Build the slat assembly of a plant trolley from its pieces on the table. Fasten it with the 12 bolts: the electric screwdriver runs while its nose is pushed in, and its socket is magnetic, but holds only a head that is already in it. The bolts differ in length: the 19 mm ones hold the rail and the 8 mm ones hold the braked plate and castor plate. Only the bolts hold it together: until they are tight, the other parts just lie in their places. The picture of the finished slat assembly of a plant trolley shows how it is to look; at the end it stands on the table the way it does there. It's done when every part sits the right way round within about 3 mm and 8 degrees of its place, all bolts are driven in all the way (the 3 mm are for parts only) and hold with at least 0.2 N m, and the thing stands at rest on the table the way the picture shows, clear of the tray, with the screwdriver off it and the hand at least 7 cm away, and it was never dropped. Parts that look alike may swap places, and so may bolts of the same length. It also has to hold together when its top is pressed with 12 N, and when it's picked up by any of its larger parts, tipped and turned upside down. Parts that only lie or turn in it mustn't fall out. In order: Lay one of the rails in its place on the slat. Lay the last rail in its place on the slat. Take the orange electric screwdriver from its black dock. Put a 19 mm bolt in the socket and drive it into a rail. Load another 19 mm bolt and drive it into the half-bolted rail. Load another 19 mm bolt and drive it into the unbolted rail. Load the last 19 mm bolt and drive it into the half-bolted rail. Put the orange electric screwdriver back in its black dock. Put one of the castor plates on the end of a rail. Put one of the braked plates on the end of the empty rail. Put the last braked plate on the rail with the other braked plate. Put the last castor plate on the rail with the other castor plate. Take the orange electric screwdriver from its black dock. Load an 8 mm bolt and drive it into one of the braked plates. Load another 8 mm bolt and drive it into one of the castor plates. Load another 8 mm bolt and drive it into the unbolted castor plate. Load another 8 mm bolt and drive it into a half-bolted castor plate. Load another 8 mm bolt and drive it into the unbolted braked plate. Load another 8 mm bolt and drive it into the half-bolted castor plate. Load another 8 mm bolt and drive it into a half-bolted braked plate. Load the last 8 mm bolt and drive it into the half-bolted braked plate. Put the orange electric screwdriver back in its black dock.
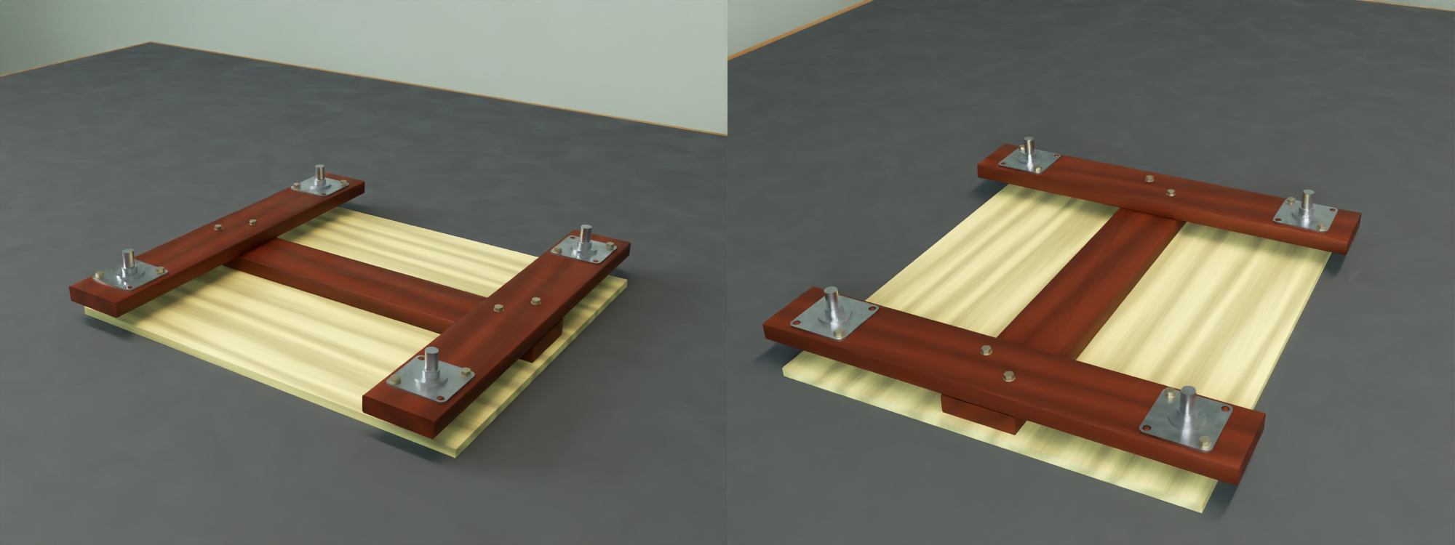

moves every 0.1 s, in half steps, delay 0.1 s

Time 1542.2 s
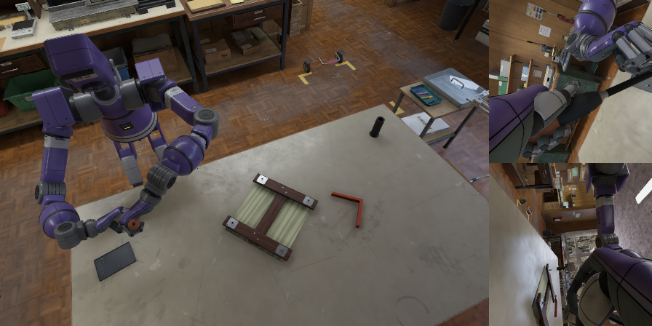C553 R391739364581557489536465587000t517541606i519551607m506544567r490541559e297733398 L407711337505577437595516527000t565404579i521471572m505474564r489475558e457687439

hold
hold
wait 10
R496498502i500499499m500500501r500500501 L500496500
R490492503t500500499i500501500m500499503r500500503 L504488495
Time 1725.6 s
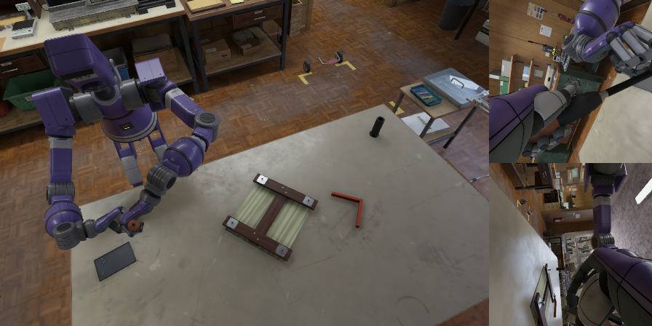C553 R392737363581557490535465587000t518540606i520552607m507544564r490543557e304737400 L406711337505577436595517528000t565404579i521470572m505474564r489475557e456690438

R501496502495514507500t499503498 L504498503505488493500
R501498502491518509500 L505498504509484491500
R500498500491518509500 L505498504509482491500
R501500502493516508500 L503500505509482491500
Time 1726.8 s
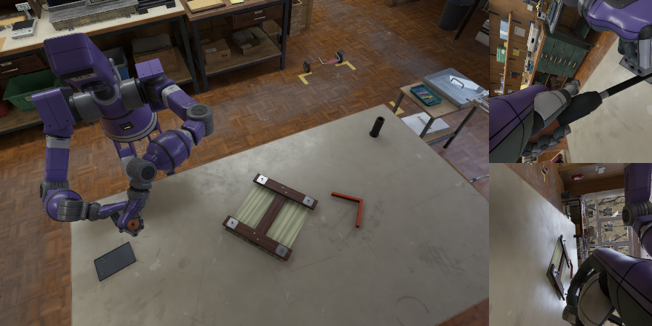C553 R392736363561566456567487573000t517541606i520552607m507544564r490543557e295738403 L411712339537581455581495558000t565404579i521470572m505474564r489475557e453678435

R499500498493516508500 L503500505507484492500
R502502499499504503500 L501498502503496496500
R502502499504490495500 L498498496496510505500
R502500499507484492500i500497499 L498498496493516508500
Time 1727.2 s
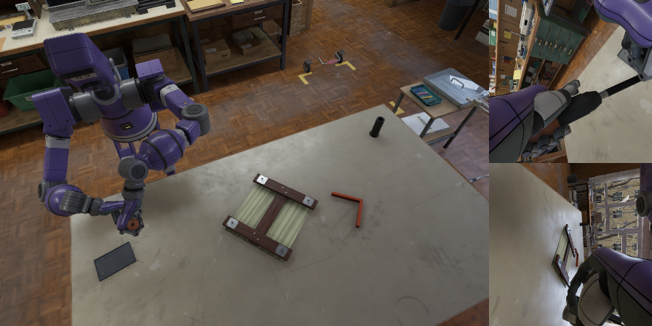C553 R391736362554567448574493567000t517541606i520552607m507544564r490543557e294738404 L411712340545581462575488565000t565404579i521470572m505474564r489475557e450676433

R503500501507482492500 L496498497493518508500
R501500502507482492500 L495498498494518510500
R499498503509484491500 L495498496492518511500
R498498501509484491500 L495500496492518511500
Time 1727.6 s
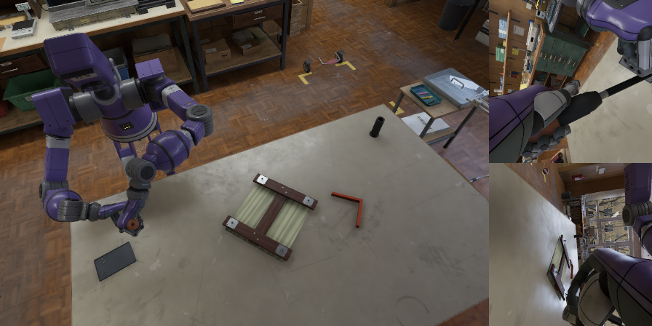C553 R392736363563565459564485575000t517541606i519552607m507544564r490543557e296738403 L410712339535581453583496556000t565404579i521470572m505474564r489475557e453679436

R497498499509482491500 L495498496494518510500
R496498497507482492500 L496498497494516510500
R495500494507484492500 L495498498491516509500
R497502495507484492500 L495500498491518509500
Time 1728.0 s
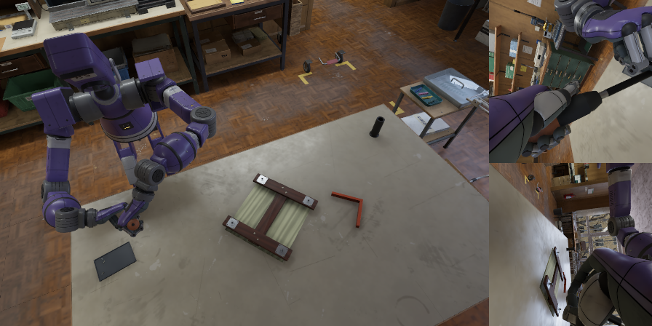C553 R392736363572563472553476582000t517541606i519552608m507544564r490543557e298737402 L409711338523580445589505545000t565404579i521470572m505474564r489475557e455684437

R499502494508482489500 L495500498493518508500
R502502495509482491500 L495498498493518508500e504516503
R503500496507484492500 L495496498493518508500
R503498501504490495500 L496498500497512506500
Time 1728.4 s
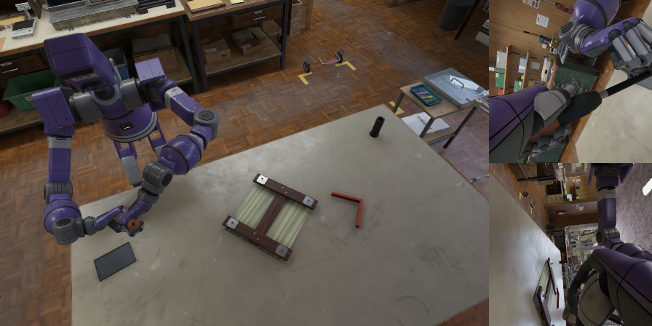C553 R391736363579559485540468586000t517541606i519552608m507544564r490543557e302737400 L407711337510578438594514533000t565404579i521470572m505474564r489475557e456688438

R498498501
hold
hold
hold
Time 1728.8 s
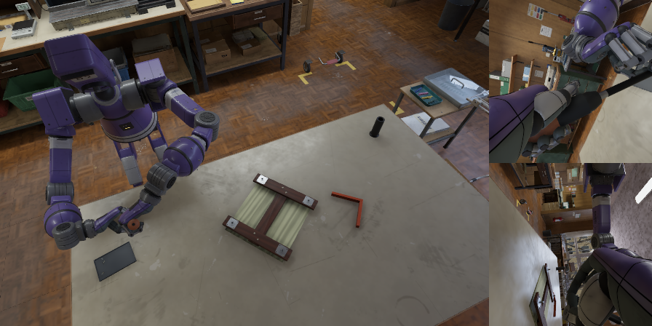C553 R392736363581557490535465587000t517541606i519552608m507544564r490543557e304736399 L406711337505576436595517527000t565404579i521470572m505474564r489475557e456690438

R499500503
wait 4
Rt501504498
hold
hold
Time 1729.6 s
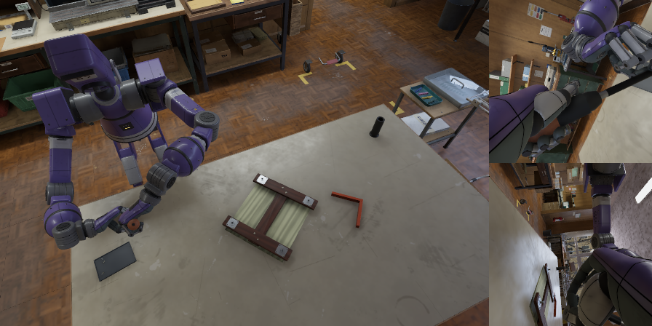C553 R391736363581558490536465587000t517541606i519552608m507544564r490543557e303736399 L406711337505577436595517528000t565404579i521470572m505474564r489475557e456690438

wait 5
Rt501503498
R500502500
R498506501t501503499m500500501r500499501
R496508502
R497508504
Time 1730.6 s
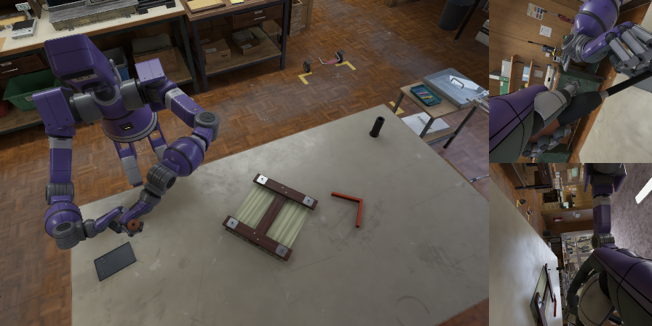C553 R391737363581558490536465587000t517541606i519552608m507544565r490542558e303737400 L406711337505576436595517528000t565404579i521470572m505474564r489475557e456690438

R497508506m500500501r500500501
R497508506
R497508504m500500501r500500501
R497506504
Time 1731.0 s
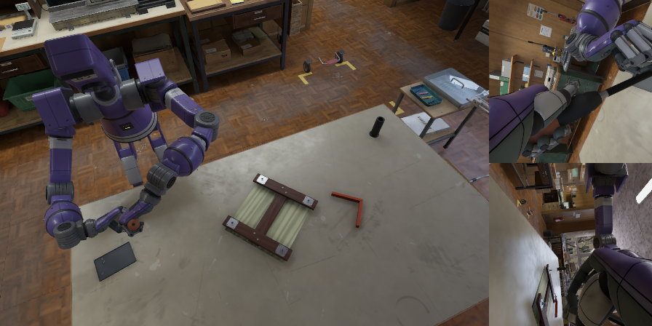C553 R391738364581558490536465587000t518541606i519552608m507544566r490542559e302738401 L406711337505576436595517527000t565404579i521470572m505474564r489475557e456690438

R498504501m500500501
hold
R500500500
hold
hold
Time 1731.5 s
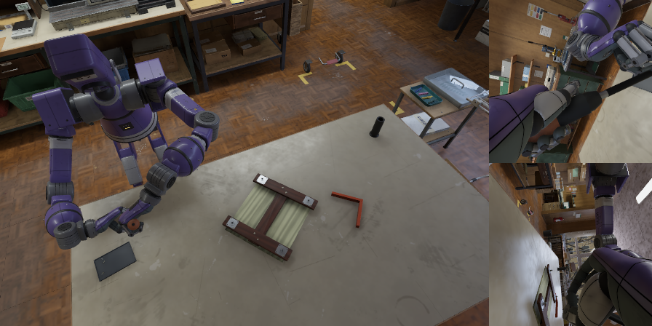C553 R390739365581558490536465587000t518541606i519552608m507544566r490542559e302738401 L406711337505577436595517527000t565404579i521470572m505474564r489475557e456690438

hold
hold
hold
hold
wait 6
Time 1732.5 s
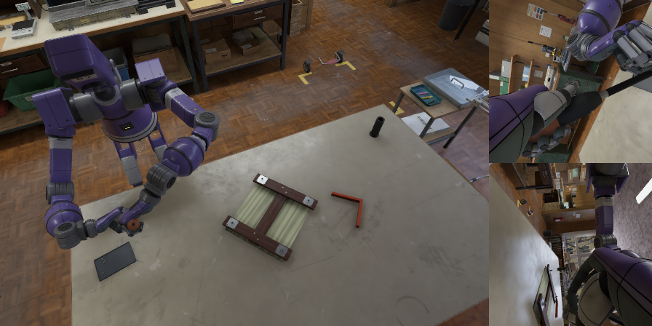C553 R390739365581558490536465587000t518541606i519552608m507544567r490542559e302738401 L406711337505577436595517527000t565404579i521470572m505474564r489475557e456690438

hold
hold
hold
hold
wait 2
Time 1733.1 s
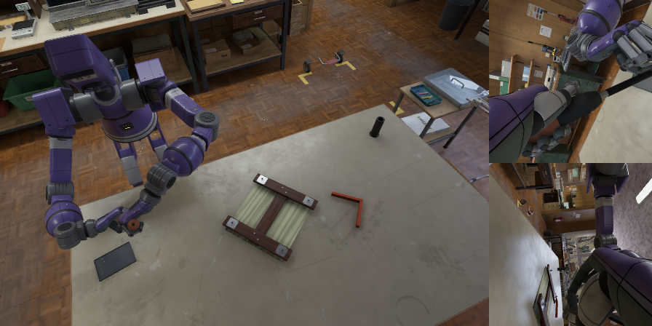C553 R390739365581558490536465587000t518541606i519552608m507544567r490542559e302738401 L406711337505577436595517527000t565404579i521470572m505474564r489475557e456690438

hold
hold
hold
hold
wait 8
